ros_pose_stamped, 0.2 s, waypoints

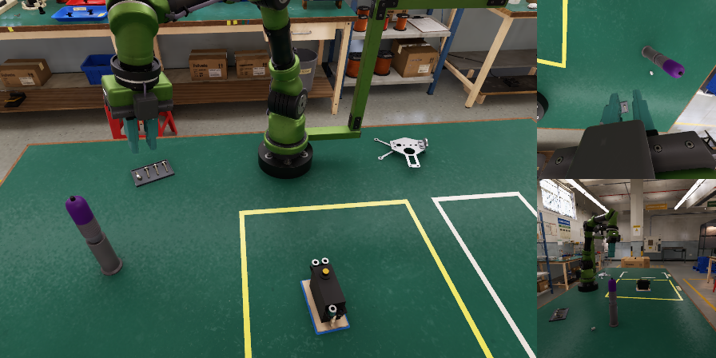R 304 -307 323, -2 -19 -98, 46 -87 16, 20. Camera 801 -128 683, -73 7 -68, 9 100 0
pose: {position: {x: 0.3039, y: -0.3073, z: 0.3227}, orientation: {x: 0.967, y: 0.236, z: -0.033, w: 0.092}}
gripper: {position: 0.0204}

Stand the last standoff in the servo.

pose: {position: {x: 0.2755, y: -0.3363, z: 0.3228}, orientation: {x: 0.954, y: 0.293, z: -0.035, w: 0.059}}
